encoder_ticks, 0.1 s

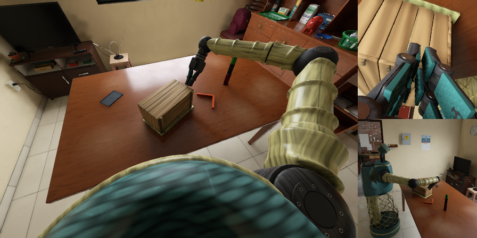R joints 98 55 74 90 -49 -82 86, 737 -275 165, -31 49 -81, -84 -54 0, 6. Torso joints 601. Base. Head -17 54. Camera 121 -22 679, 56 -17 -81, -28 -96 0
3168,2671,2890,3075,1489,1119,3028,6,601,0,0,2048,1860,2662

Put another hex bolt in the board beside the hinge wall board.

3167,2670,2889,3074,1489,1120,3028,0,601,0,0,2048,1860,2662
